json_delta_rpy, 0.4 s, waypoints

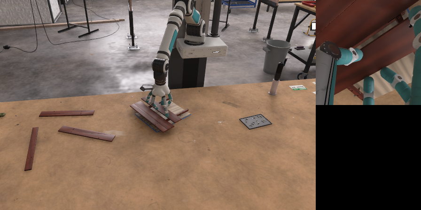R 584 -321 65, 0 2 -100, -51 86 1, 40, tips 0 -28 145, 89 -29 145, 16 24 145, -16 23 145, -90 -29 144. Base. Camera 1744 -494 864, -82 11 -56, 14 99 0

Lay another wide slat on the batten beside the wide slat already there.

{"arm": {"position": {"x": 0.6, "y": 0.5, "z": -15.5}, "rotation": {"roll": -0.6, "pitch": -0.1, "yaw": 0.2}, "grip": 0.16, "thumb": {"thumb_x": 0.0, "thumb_y": 3.9, "thumb_z": -1.6}, "index": {"index_x": 0.2, "index_y": 0.3, "index_z": 0.4}, "middle": {"middle_x": -0.8, "middle_y": -2.6, "middle_z": -0.3}, "ring": {"ring_x": 1.3, "ring_y": -3.7, "ring_z": -1.5}, "little": {"little_x": -0.1, "little_y": -0.1, "little_z": 0.0}}}
